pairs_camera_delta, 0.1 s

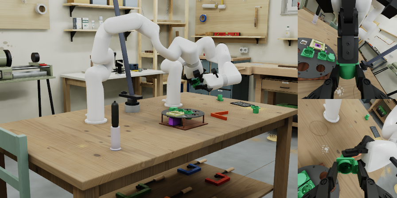R 266 -113 2048, 20 57 80, 92 -38 4, 46. L 287 -85 2092, -94 17 -29, -32 -73 60, 34. Camera 498, 0 -98 -18

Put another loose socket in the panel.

R: position x=+0 y=+0 z=+0 rotation rx=+0.0 ry=+0.1 rz=+0.0 grip=-9 | L: position x=+0 y=+0 z=+0 grip=+17
